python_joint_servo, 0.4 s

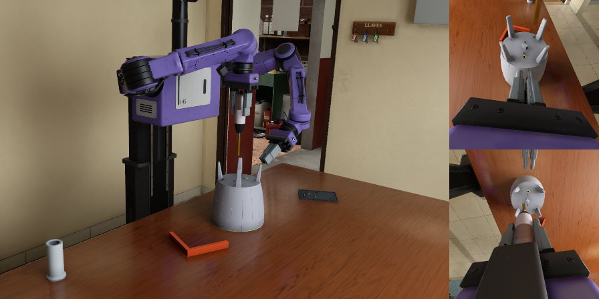R joints 102 43 100 106 55 133 106, 452 -138 368, 0 -1 -100, 100 2 0, 35. L joints 114 22 40 94 25 -42 75, 487 -24 194, -13 -79 -60, -97 23 -10, 8. Torso joints 776. Base. Camera 1288 -1297 619, -59 77 -26, 79 62 4
right.servo_j([1.778, 0.742, 1.747, 1.854, 0.962, 2.316, 1.857])
right.gripper.move(0.035)
left.servo_j([1.981, 0.380, 0.691, 1.638, 0.443, -0.734, 1.304])
left.gripper.move(0.008)
torso.move(0.776)
base.move(0.000, 0.000, 0.000)

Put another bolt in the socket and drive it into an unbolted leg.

right.servo_j([1.794, 0.382, 1.740, 1.565, 0.944, 2.294, 1.941])
right.gripper.move(0.026)
left.servo_j([1.992, 0.439, 0.665, 1.656, 0.285, -0.729, 1.042])
left.gripper.move(0.009)
